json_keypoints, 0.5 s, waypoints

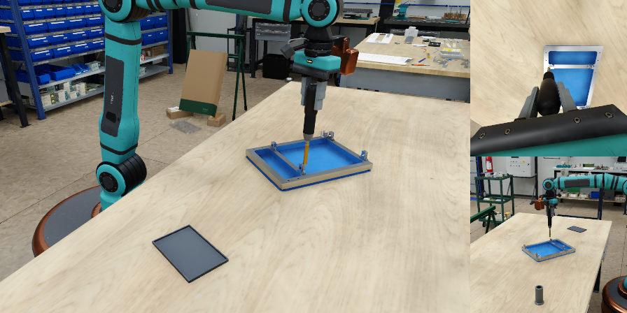R 718 -46 235, -1 -1 -100, -83 56 0, 35. Base. Camera 826 -944 518, -30 85 -44, 94 33 0
{"arm": {"points": [719.2, -44.8, 355.0, 740.4, -61.7, 234.9, 695.2, -30.8, 235.1]}, "base": [0.0, 0.0, 0.000]}

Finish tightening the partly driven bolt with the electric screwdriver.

{"arm": {"points": [718.4, -42.8, 341.0, 725.4, -50.0, 221.0, 708.8, -38.7, 221.0]}, "base": [0.0, 0.2, -0.001]}
